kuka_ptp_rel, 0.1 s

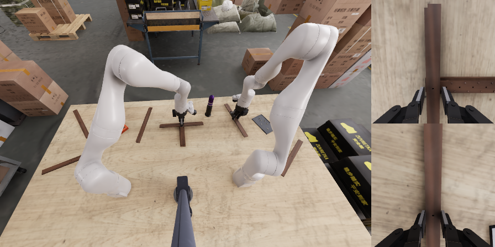R joints -16 39 -7 112 9 30 16, 468 -413 32, 0 0 -100, 21 -98 0, 28. L joints 44 45 3 91 -3 45 50, 441 -16 52, 0 1 -100, -100 0 0, 33. Camera -89 -5 814, 56 -4 -83, -7 -100 0

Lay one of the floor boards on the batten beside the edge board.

R: PTP_REL {A1 -0.65, A2 -1.15, A3 -0.67, A4 -0.81, A5 -0.79, A6 2.47, A7 0.37}
R: GRIP(17.7)
L: PTP_REL {A1 -0.25, A2 -1.36, A3 -0.05, A4 0.76, A5 0.15, A6 0.53, A7 0.13}
L: GRIP(38.0)
